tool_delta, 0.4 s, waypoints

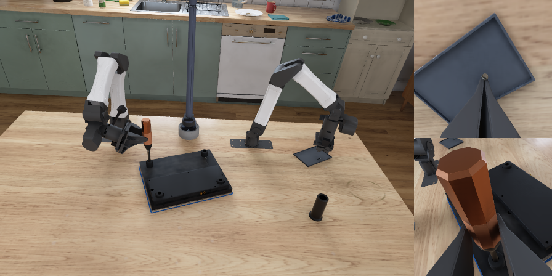R -196 676 934, 93 37 -5, -5 0 -100, 31. L 549 813 1078, -2 100 2, 95 2 -31, 1. Camera 850, 3 58 81, 100 -5 0

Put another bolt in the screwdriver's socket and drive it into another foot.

R502500500499499500490 L453432497516507477499
